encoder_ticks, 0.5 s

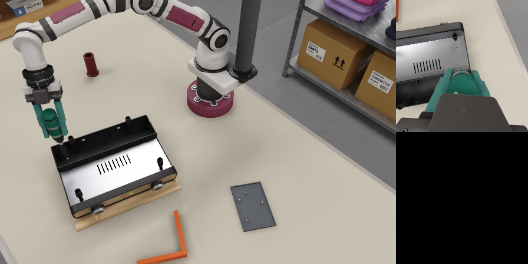R joints 9 44 57 -7 87 -99, 544 -14 233, 17 28 -95, 87 -50 0, 34. Camera 691 695 970, -44 -48 -76, -75 66 1
2154,2549,2692,1970,3038,921,34

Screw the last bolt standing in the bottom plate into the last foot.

2247,2471,2792,1973,3052,817,0
